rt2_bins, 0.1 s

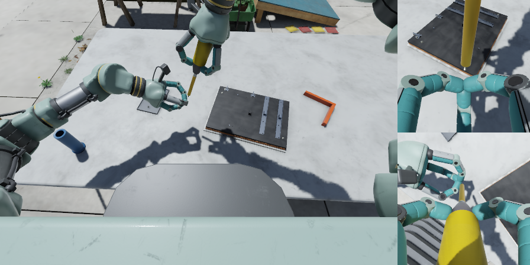R 505 2 1037, -3 26 -97, 6 -96 -26, 28, tips 0 -24 131, 18 9 132, -19 10 132. L 497 44 898, 13 -83 -54, -77 -42 48, 0, tips 0 7 133, 6 -4 133, -6 -3 132. Base. Head 0 59. Camera 95 1 1356, 52 0 -86, 0 -100 0

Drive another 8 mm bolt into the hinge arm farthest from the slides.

0 129 127 128 128 128 128 231 128 128 128 128 128 128 128 128 128 129 127 128 128 128 128 255 128 128 128 128 128 128 128 128 128 125 130 132 128 128
